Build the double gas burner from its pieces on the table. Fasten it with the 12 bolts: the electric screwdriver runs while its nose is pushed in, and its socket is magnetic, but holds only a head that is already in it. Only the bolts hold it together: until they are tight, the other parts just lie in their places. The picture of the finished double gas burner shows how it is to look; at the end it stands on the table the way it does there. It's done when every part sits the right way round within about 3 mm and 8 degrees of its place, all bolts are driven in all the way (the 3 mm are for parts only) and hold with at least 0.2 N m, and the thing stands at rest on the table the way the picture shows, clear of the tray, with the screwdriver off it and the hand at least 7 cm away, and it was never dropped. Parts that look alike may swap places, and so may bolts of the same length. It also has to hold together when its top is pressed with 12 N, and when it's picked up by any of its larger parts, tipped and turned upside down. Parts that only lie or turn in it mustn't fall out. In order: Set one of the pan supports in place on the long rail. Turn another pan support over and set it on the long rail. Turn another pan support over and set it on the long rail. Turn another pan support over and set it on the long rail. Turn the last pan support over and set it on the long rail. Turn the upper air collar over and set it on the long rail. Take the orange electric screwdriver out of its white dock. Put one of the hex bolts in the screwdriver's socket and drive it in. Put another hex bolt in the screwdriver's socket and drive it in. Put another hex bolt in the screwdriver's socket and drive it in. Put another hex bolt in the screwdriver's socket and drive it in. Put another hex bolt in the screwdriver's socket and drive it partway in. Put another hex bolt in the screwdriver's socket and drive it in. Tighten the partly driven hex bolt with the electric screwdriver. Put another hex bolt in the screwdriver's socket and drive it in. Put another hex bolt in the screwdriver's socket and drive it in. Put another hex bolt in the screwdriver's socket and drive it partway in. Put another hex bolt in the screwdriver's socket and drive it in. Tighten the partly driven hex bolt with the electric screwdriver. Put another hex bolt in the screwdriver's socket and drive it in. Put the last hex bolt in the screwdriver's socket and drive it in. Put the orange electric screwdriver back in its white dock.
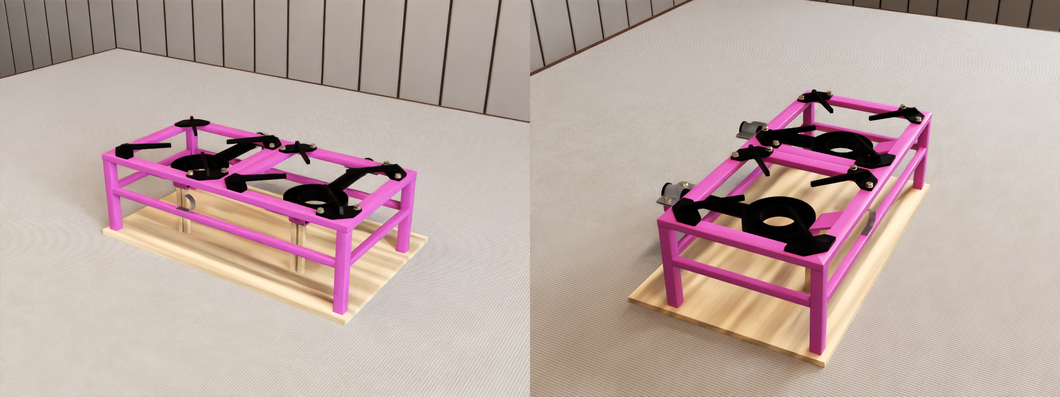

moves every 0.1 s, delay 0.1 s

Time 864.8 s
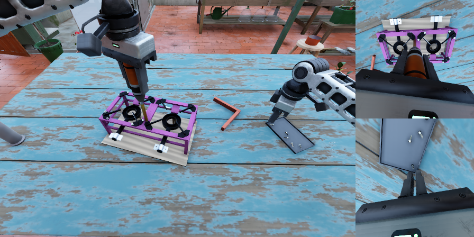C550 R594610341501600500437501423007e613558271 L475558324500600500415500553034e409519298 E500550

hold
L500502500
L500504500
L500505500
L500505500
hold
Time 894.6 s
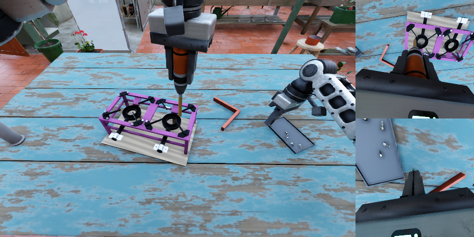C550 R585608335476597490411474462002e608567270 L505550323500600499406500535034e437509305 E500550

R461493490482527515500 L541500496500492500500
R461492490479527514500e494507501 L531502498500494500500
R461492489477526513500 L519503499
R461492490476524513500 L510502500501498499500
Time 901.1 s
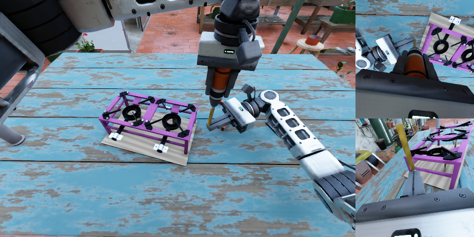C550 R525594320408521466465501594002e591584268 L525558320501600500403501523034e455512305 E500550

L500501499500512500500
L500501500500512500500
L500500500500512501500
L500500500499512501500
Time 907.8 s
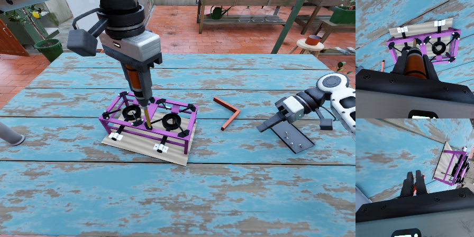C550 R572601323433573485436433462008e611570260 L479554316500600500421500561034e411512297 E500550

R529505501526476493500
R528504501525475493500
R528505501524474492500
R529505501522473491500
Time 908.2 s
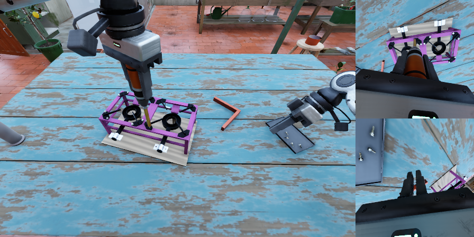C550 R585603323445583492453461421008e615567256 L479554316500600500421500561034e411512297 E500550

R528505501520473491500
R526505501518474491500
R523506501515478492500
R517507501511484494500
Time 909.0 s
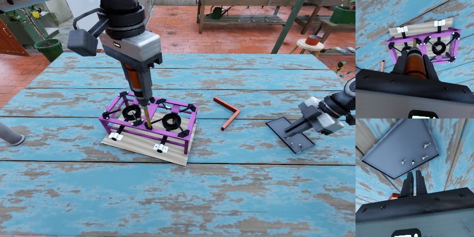C550 R600608324463593501498500400008e620562251 L479554316500600500421500561034e411512297 E500550

R500501500
hold
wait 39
L500500500
L501502500
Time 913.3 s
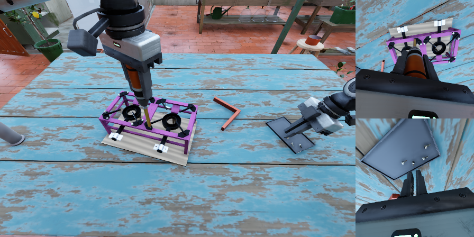C550 R600609324463593501498500400008e620562251 L479554316500600500421500561034e411512297 E500550

L501504500
L501504500
L501504500
hold
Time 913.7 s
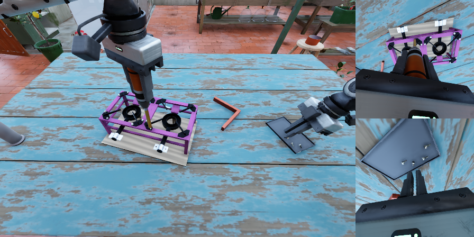C550 R600609324463593501498500400008e620562251 L480556316500600500421500561034e411513297 E500550

L500500500
hold
hold
Le500509502
hold
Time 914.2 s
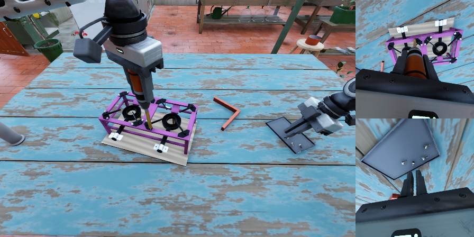C550 R600609324463593501498500400008e620562251 L480557316500600500421500561034e411513297 E500550

hold
hold
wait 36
L500500500
L500502500
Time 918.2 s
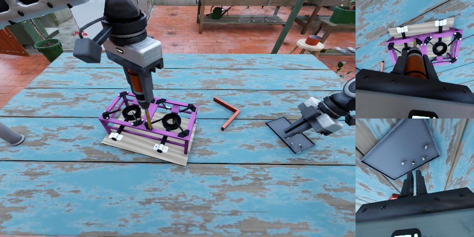C550 R600609324463593501498500400008e620562251 L480557316500600500421500561034e411516298 E500550

L500503500
hold
L500501500
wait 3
Le500508502
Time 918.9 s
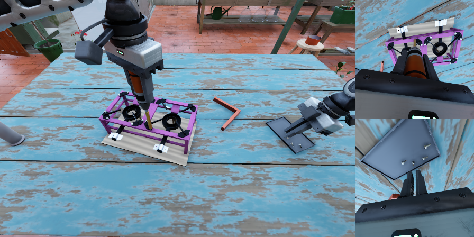C550 R600609324463593501498500400008e620562252 L480558316500600500421500561034e411516298 E500550

hold
hold
hold
hold
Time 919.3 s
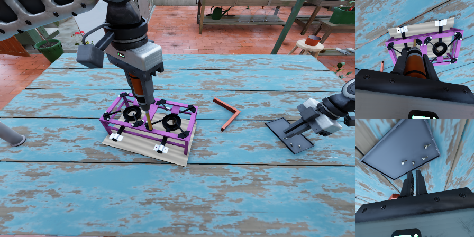C550 R600610324463593501498500400008e620562251 L480559316500600500421500561034e411519299 E500550

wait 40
L500502500
L500505500
L500506500
R500500500 L500505500
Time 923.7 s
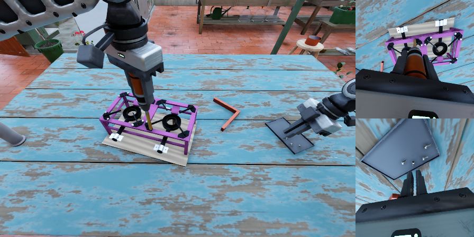C550 R600610324463593501498500400008e620562252 L480559316500600500421500561034e411519299 E500550

hold
hold
hold
hold
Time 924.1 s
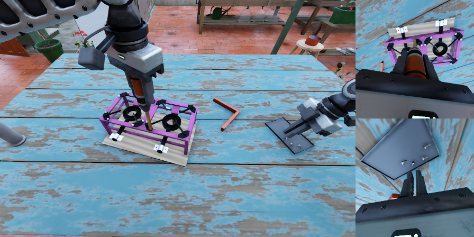C550 R600610324463593501498500400008e620562252 L480559316500600500421500561034e411520299 E500550

hold
L500504500
hold
L500504500
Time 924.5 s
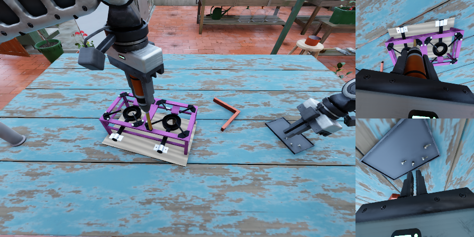C550 R600610324463593501498500400008e620562252 L480559316500600500421500561034e411520299 E500550

hold
hold
L499504500
hold
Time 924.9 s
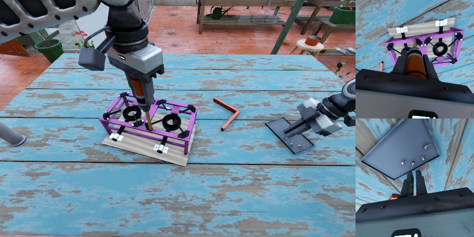C550 R600610324463593501498500400008e620562252 L480560316500600500421500561034e411520299 E500550

hold
hold
L500504500
hold
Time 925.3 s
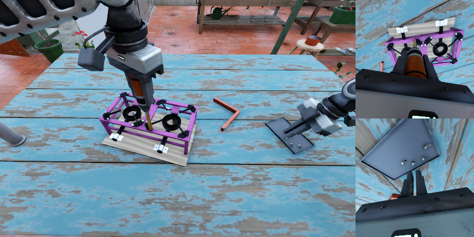C550 R600610324463593501498500400008e620562252 L480560316500600500421500561034e411520299 E500550

hold
L500504500
hold
hold
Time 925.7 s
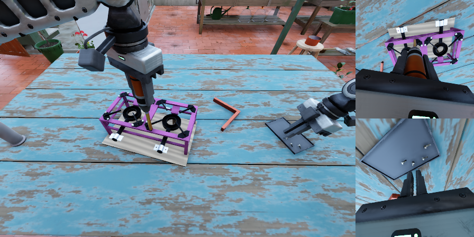C550 R600610324463593501498500400008e620562252 L480560316500600500421500561034e411520299 E500550

L500504500
hold
hold
L499504500
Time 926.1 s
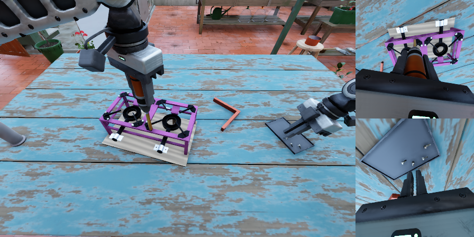C550 R600610324463593501498500400008e620562252 L480560316500600500421500561034e411520299 E500550

L499505500
L500505500
hold
hold
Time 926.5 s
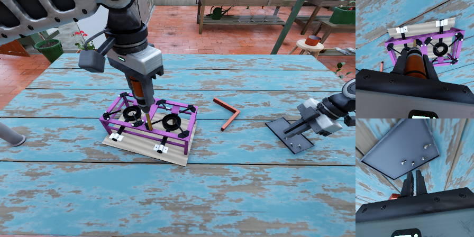C550 R600610324463593501498500400008e620562252 L480560316500600500421500561034e411520299 E500550

hold
hold
hold
hold
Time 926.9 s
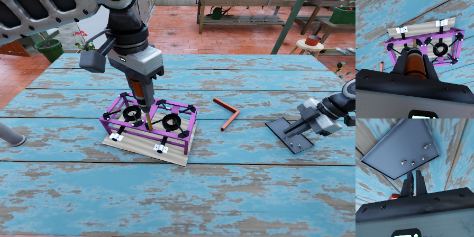C550 R600610324463593501498500400008e620562252 L480560316500600500421500561034e411520299 E500550

hold
hold
hold
hold
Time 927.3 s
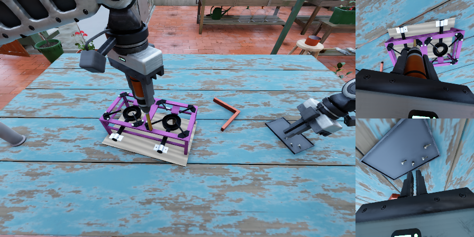C550 R600610324463593501498500400008e620562252 L480560316500600500421500561034e411520299 E500550

hold
hold
hold
hold
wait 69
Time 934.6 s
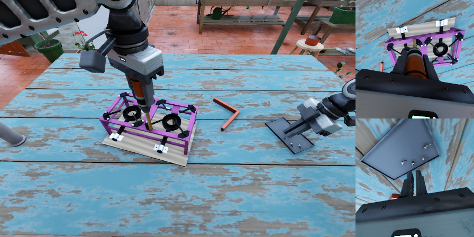C550 R600610324463593501498500400008e620562252 L480560316500600500421500561034e411520299 E500550

hold
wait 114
R500500500500500499500
R500500500499502497500
R500501500498504493500
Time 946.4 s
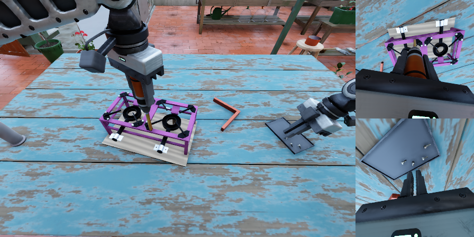C550 R600609324463593501498500400008e620562251 L480560316500600500421500561034e411520299 E500550

R500502501498507488500
R500502501497510484500
R501501501497511482500
R501501501498510482500
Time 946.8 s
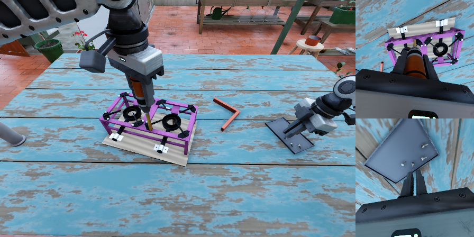C550 R600610324479598500488498401008e620562252 L480560316500600500421500561034e411520299 E500550

R501501501499508486500
R500501500500505491500
R500500500500503496500
R500500500500501499500
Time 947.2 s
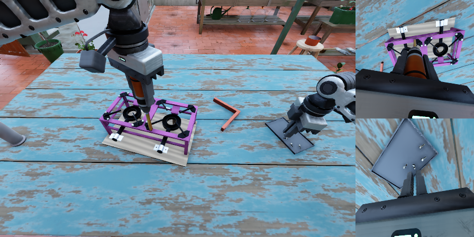C550 R601610324500600500476500403008e619562255 L480560316500600500421500561034e411520299 E500550

hold
hold
hold
hold
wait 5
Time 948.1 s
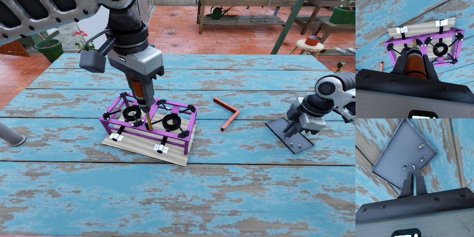C550 R601610324501600500475501403008e619562255 L480560316500600500421500561034e411520299 E500550

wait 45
R500500500500498503500
R499500500500496506500
R499500499500493511500
R499500499501490516500
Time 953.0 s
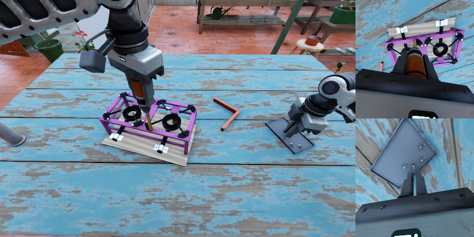C550 R601610324494600500479499402008e619562254 L480560316500600500421500561034e411520299 E500550

R500499500502489518500
R500499499503490518500
R500499499503492514500
R500499500502494510500
